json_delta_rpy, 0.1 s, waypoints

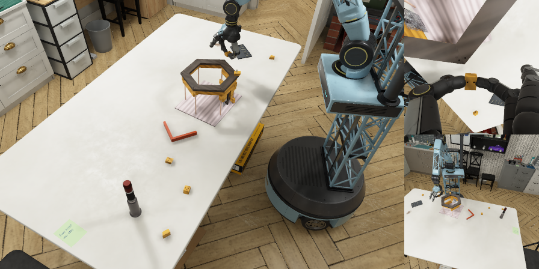R 635 -164 204, 3 -4 -100, 64 -76 5, 16, tips 0 -23 158, 30 111 168, 0 17 160, -30 110 167. Base. Camera 581 1306 1154, 9 -67 -73, -99 -13 0

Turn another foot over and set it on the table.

{"arm": {"position": {"x": -52.4, "y": -81.1, "z": -31.4}, "rotation": {"roll": -0.3, "pitch": 0.4, "yaw": -27.8}, "grip": 0.01, "thumb": {"thumb_x": 0.0, "thumb_y": 0.6, "thumb_z": -0.9}, "index": {"index_x": 0.0, "index_y": 0.4, "index_z": -0.5}, "middle": {"middle_x": 0.0, "middle_y": -3.0, "middle_z": -1.4}, "ring": {"ring_x": 0.0, "ring_y": 0.8, "ring_z": 0.0}}}
